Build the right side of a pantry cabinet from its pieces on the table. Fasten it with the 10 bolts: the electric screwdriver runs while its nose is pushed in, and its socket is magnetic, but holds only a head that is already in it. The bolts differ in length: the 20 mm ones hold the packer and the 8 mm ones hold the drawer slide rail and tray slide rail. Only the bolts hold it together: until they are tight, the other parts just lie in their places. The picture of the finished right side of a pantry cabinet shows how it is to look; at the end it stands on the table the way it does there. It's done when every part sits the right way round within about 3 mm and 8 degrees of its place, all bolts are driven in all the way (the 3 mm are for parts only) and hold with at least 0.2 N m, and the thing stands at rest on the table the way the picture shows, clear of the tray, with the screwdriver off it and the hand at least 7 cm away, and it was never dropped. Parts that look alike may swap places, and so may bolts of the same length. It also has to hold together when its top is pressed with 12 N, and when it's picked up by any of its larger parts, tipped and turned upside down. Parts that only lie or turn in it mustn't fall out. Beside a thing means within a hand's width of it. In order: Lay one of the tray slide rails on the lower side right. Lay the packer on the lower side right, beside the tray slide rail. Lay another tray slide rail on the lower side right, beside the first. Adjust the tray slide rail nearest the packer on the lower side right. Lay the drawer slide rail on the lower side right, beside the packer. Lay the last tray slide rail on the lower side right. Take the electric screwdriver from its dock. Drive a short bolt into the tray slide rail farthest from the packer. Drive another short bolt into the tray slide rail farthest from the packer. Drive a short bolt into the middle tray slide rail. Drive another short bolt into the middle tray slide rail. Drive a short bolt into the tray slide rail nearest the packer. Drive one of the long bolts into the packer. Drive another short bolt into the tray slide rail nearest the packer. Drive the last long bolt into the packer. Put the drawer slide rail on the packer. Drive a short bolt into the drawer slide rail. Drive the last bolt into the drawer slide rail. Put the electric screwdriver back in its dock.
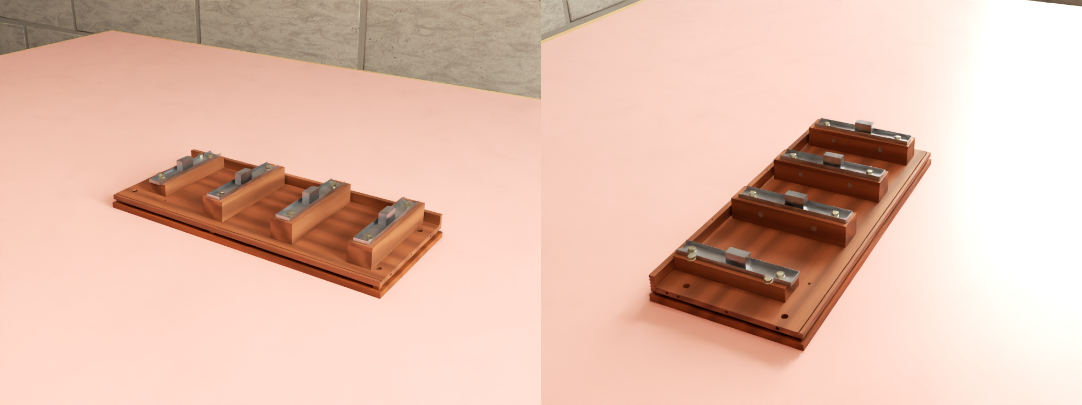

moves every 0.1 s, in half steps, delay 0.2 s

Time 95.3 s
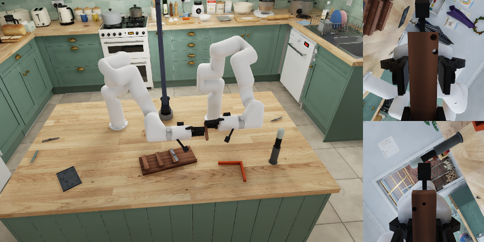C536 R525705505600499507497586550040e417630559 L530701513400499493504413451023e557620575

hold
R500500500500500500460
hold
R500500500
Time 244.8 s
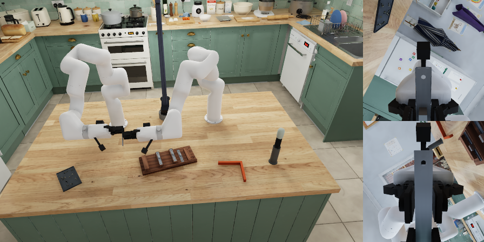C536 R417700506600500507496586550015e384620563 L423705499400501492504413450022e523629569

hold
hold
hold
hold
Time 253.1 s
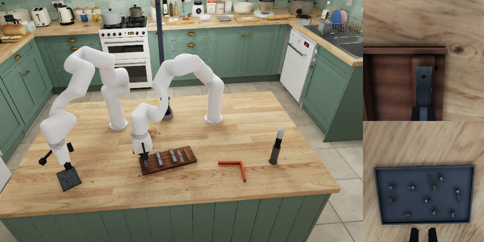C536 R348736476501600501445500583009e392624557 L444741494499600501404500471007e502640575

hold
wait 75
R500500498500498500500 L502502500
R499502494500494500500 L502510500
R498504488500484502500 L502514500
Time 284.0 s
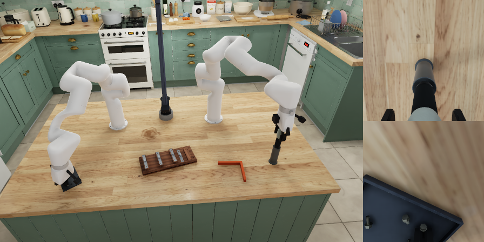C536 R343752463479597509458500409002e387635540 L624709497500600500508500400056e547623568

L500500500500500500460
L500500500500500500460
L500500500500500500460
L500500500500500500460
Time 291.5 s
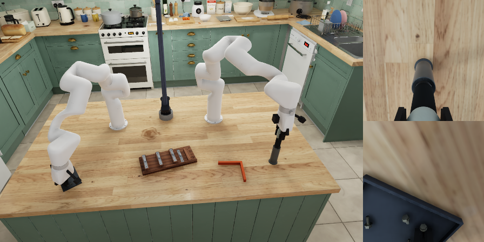C536 R343751463479597509458500409002e387635540 L623709497500600500508500400034e547623569

R513438506503494490500 L502420500
R531432512506488483500 L502410500
R548440518509482473500 L502410502
R567454525513476463500 L500412500
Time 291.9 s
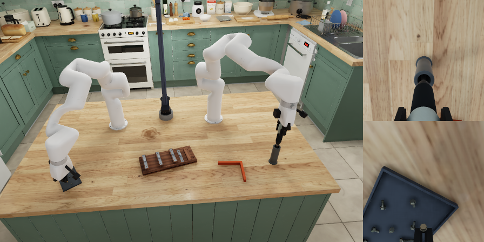C536 R345741463483598510461502408002e386630547 L623696497500600500508500400034e549621573

R573468531514470455500 L498412498
R580480534510468449500 L482426500
R585488533509468445500 L459440503500502500500e500488532
R583494532505468444500 L433456508500504500500
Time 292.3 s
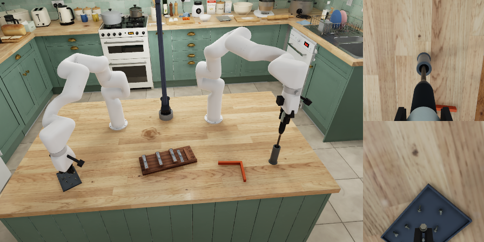C536 R357733468503599515477516404002e384627551 L623681497500600500508500400034e550620575

R579500530503470446500 L414474509500504502500e576478614
R573500531500472448500 L406494512502504502500
R576500534499472445500 L396498513500506502500
R582502534495474445500 L382494509498510500500
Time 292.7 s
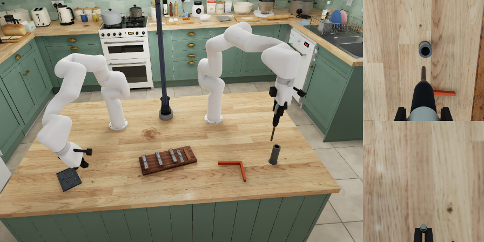C536 R375731475537590524510522403002e379627551 L609671499499600500506500400034e563616596

R586502535493476445500 L383494514
R579502530494482453500 L389498516500504502500e522508533
R569506529495486461500 L387500518501506504500
R556510523496492471500 L387498518500506502500
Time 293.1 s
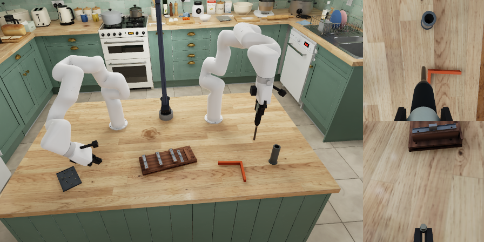C536 R389730481560575529532511406002e377628550 L589671501500600499502499400034e571618606

R534516514498496486500 L387496516500506502500
R525520511e509504493 L389496516500506502500e507502507
R529518514500500498500 L389500518500506502500
R523510511 L389500520500506502500
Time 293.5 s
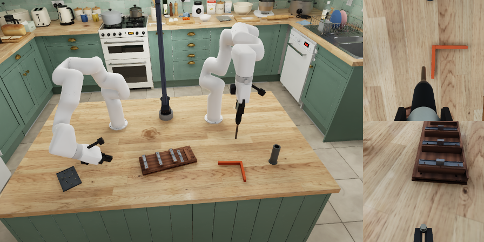C536 R401733486571563532540501408002e377629548 L563671505498600499498499400034e573619611

L389502520500508502500
L387500516500510502500e493496489
L388502512500512502500
L386498506500512502500
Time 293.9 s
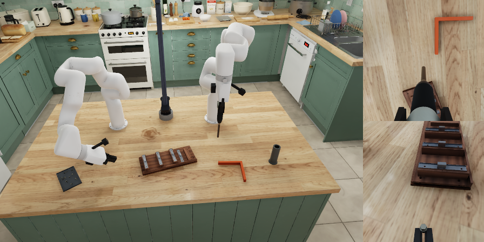C536 R405735488572562532540501408002e378629549 L541671508497600499493498400034e572619610

R500500500 L387496500498514502500
L390496496498516504500
L386498494498518504500
L387500488498518504500
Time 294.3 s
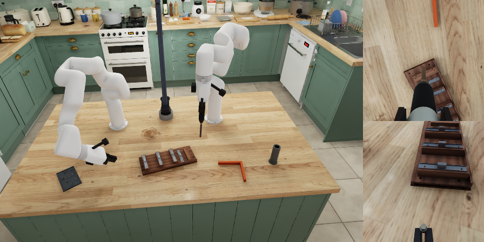C536 R405735488572562531539501408002e378629549 L518671509496600498484497401034e566616605

L387500484496520503500
L390500480496522503500
L390498478496524503500
L388498478496524503500
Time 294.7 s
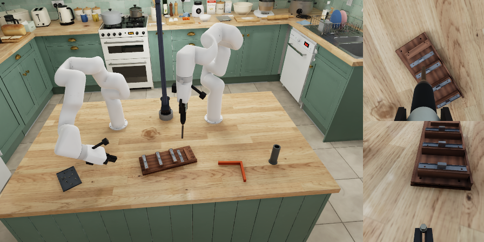C536 R405735488572562531539501408002e378629549 L494672507494600497470495405034e554615597

L385500482496524503500
L388498480495526505500
L392500480496526503500
L390498478494526503500e422526466
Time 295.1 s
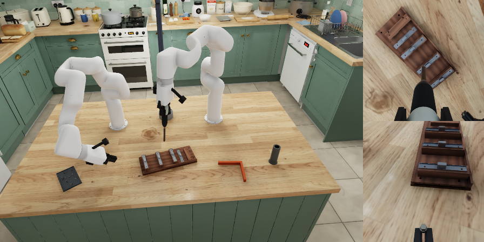C536 R405735488572562531539501408002e378629549 L471672503491600496454492411034e539617589

L389498482494524503500
L390496480493524505500
L390498478494524503500
L390506480496522503500
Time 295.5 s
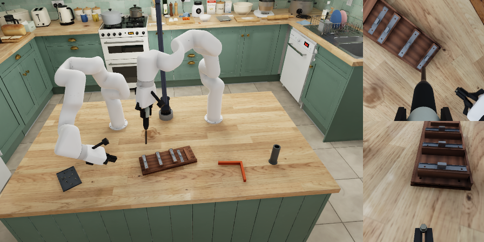C536 R405735488572562531539501408002e378629549 L448672499488599494439488422034e523623582

L389506482496518503500
L400512481496514503500
L419528488496510501500
R500500500 L449536488498506502500
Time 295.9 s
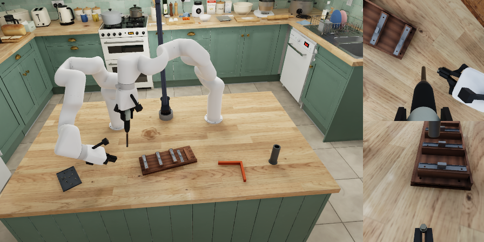C536 R405735488572562531539501408002e378629549 L425673495486599494428485432034e507639570

L475536493
L493526495
L498508500
hold
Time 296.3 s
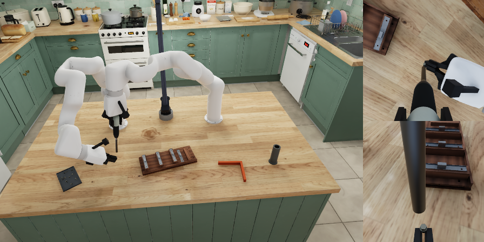C536 R405735488572562531539501408002e378629549 L416681493485599494426485435034e502645567

L502496500
hold
hold
hold
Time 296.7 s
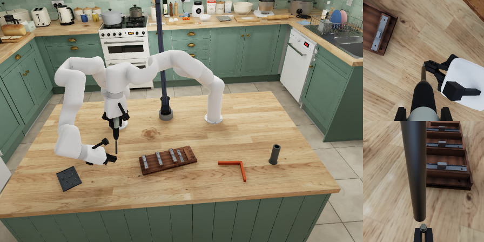C536 R405735488572562531539501408002e378629549 L416682493485599493426484435034e503645567

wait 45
R500498502
R500496504
R500492504
R500490504
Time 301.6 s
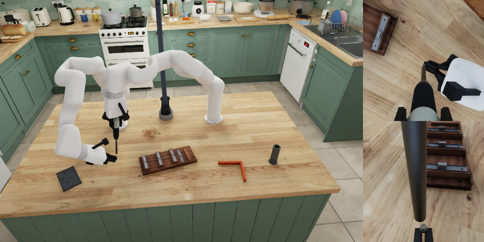C536 R405734488572562531539501408002e378628549 L416682493485599493426484435034e503645567

R502488502
R502488502
R502488502
R500490500
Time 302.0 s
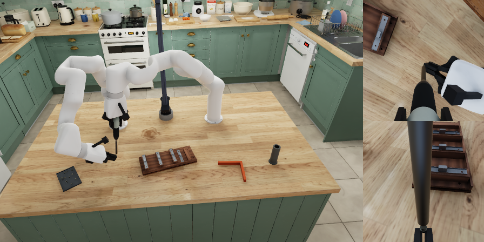C536 R405732488572562531539501408002e378627551 L416682493485599493426484435034e503645567

R500494500
R502494500
hold
R502496500
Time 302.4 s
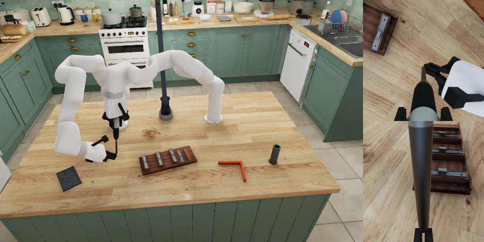C536 R405730489572562531539501408002e378627552 L416682493485599493426484435034e503645567

R500496500
R500496500
R500496500
R500500500 L500498500
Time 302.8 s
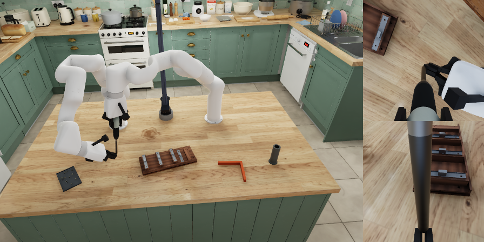C536 R405730489572562531539501408002e379627552 L416682493485599493426484435034e503645567

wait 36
L500500500
L500500500500502500500
L498500500498514500500
L498500500496530498500
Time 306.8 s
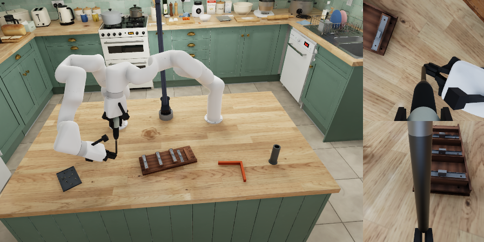C536 R405730489572562531539501408002e379627552 L416682493485599493426484435034e502645567

L500500500494538497500
L500500500494540497500
L502498500494540499500
R500500500 L502498500494540499500
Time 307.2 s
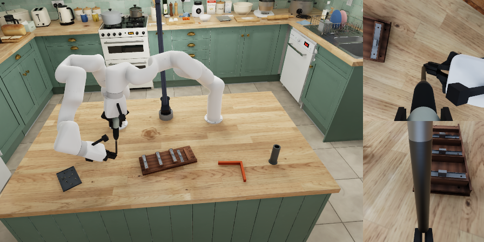C536 R405730489572562532540501408002e379627552 L416682493485599493412484455034e503645566

L502498500494538497500
L500498502492540497500
L500500500492540497500
L500498498494540497500
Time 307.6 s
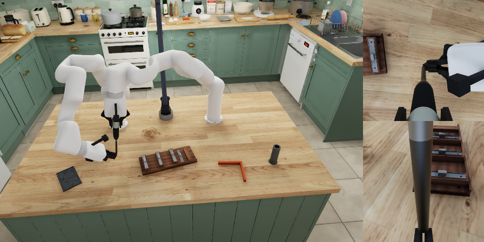C536 R405730489572562531539501408002e379627552 L416682493485599493403484483034e504644567

L500500498494540497500
L500500500494540497500
L500500502494538497500
L500500500494538499500
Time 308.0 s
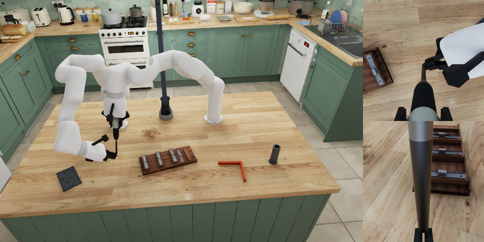C536 R405730489572562531539501408002e379627552 L416682493485599493402486512034e504644566

L500500500494540499500
L500498500494540497500
L498498502492540497500
L498498502494536497500
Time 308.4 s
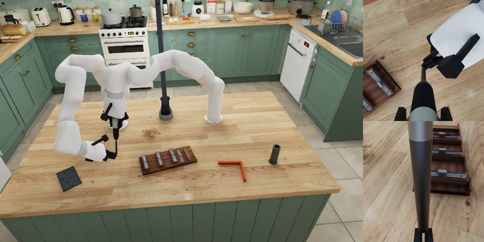C536 R405730489572562531539501408002e379627552 L416682493485599493407488536034e505643566

L500498500498510500500
L500500498504482502500
L500498498504478502500
L500500500
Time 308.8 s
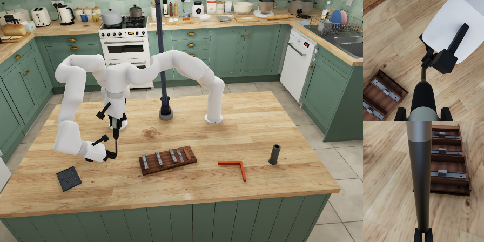C536 R405730489572562531539501408002e379627552 L416682494485599493414491550034e505643566

L500500500
hold
hold
hold
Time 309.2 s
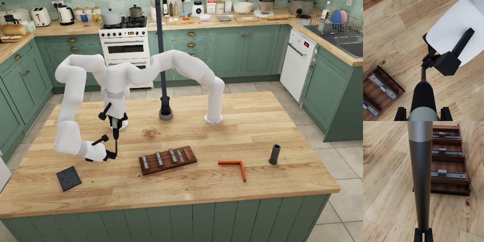C536 R405730489572562531539501408002e379627552 L416682493485599493411489543034e505643566

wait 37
R500500500500500500503
hold
hold
hold
hold
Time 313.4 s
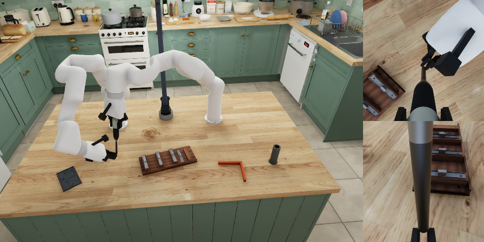C536 R405730489571563531539501408008e379627552 L416683493485599493411490543034e505643566

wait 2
R488502497 L500486500
R473504489 L502472500
R452504480501502504500 L511466505500500500500
R441502472502502512500 L525476509502500496500
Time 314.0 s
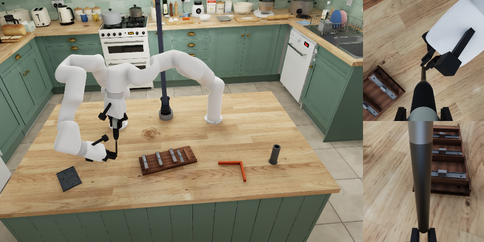C536 R404730488571562532540501408008e378627551 L416681493485599493411489543034e504644565

R431500469503506525500 L546496516503500490500
R425502469502512534500 L566516520506500487500
R424500466501516544500 L581532526506500485500
R424502466501520553500 L587546531508500485500
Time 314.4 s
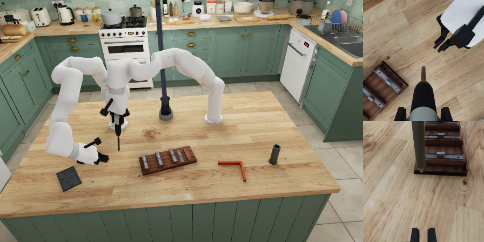C536 R391731483565570530536507407008e377629549 L423678496489599495410493543034e509637569

R426502467501522559500 L577554532508500487500
R424502466499524560500 L560556524505500491500
R425502469495526560500 L534552516503500494500
R427504469491526557500 L513538508
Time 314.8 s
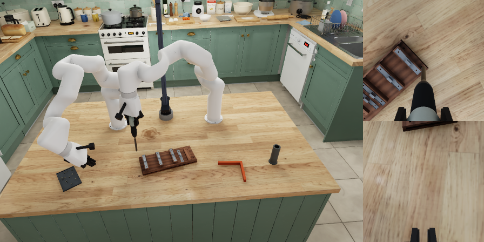C536 R375731476539589523517518403008e380626552 L438688501498600499410499543034e518628576

R427508469489528555500 L502520502
R425512469487528557500
R431524471486526551500
R439538474487520543500
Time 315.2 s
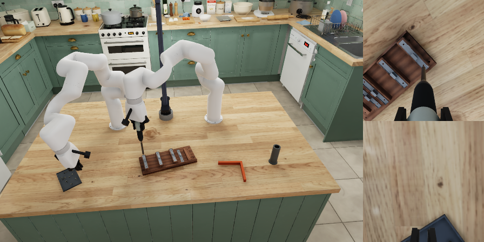C536 R360732469506599514491514401008e384625553 L441695503500600500410500543034e519627577

R450554482490516531500
R469562486493508521500
R485560494495504511500
R498550502
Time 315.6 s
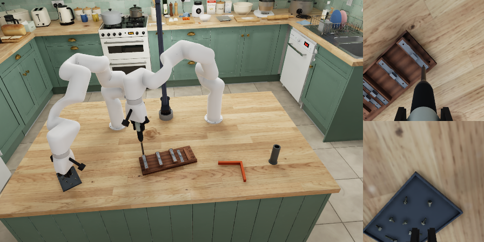C536 R348740464482598507475502403008e386629548 L441695503500600500410500543034e519627577

R500528502
R502516502
hold
hold
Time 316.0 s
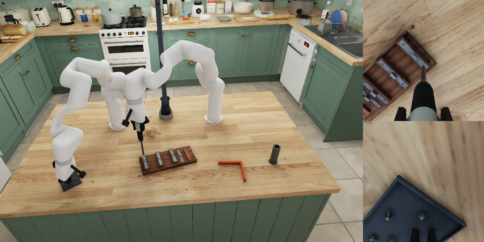C536 R347749464478597506474500403008e386631545 L441695503500600500410500543034e519627577

hold
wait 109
L500502500
L500506500
L500510500
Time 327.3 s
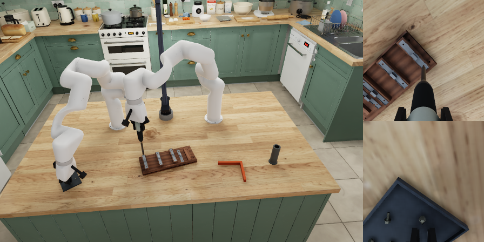C536 R347749464478598505475500403008e386631545 L441696503500600500410500543034e519627577

L500510500
L502510500
L502510500
L500510500
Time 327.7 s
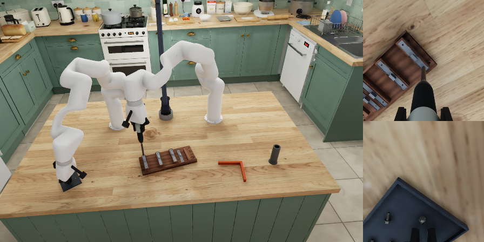C536 R347749464478598505475500403008e386631545 L441698503500600500410500543034e519627577

L500506498
L500504500
L502502500
hold
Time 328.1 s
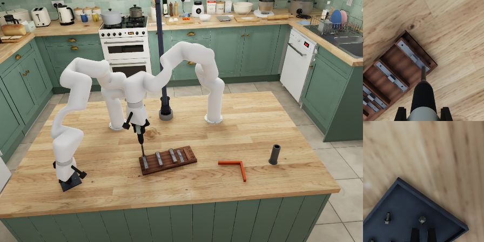C536 R347749464478598505475500403008e386631545 L442700503500600500410500543034e519627576

L500500500
L500500500
hold
hold
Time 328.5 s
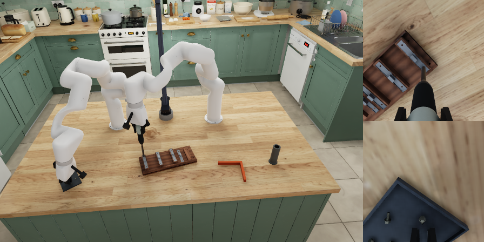C536 R347749464478598505475500403008e386631545 L441700503500600500410500543034e519627576

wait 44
R500504502
R500508502 L502502500
R500512502
R500510500 L502502500500500498500
R500508500 L502502500
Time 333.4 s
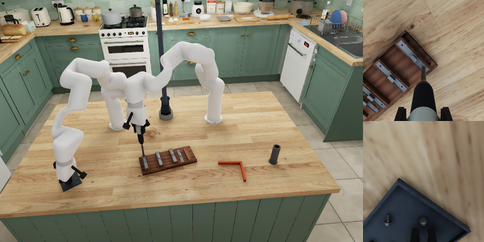C536 R347750464478597505475500403008e386631545 L442700503500600500410500543034e519627577

R500506500
hold
R500502500 L500502500
hold
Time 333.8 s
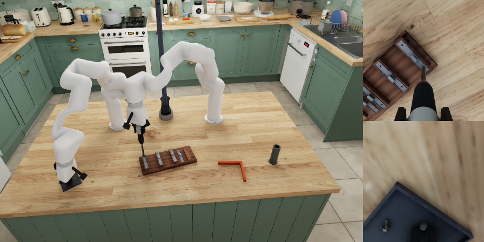C536 R347751464478597505475500403008e386632544 L442700503500600500410500543034e520627577

hold
hold
hold
hold
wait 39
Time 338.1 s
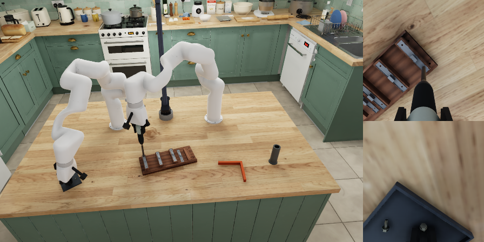C536 R347751464478598505475500403008e386632544 L442700503500600500410500543034e519627577

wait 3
L500504500
L500506500
L500508500
L502508500
hold
hold
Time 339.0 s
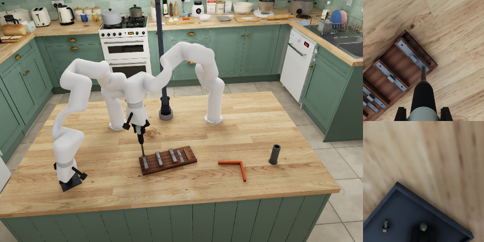C536 R347751464478598505475500403008e386632544 L441700503500600500410500543034e519627576

L500506500
hold
hold
L502508500
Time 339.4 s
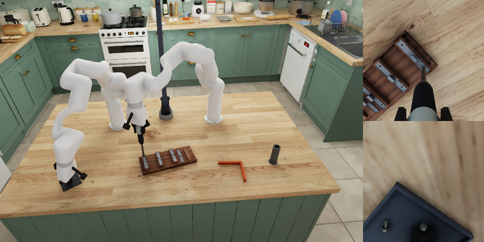C536 R347751464478598505475500403008e386632544 L441701503500600500410500543034e519627576

hold
L502508500
L500508500
hold
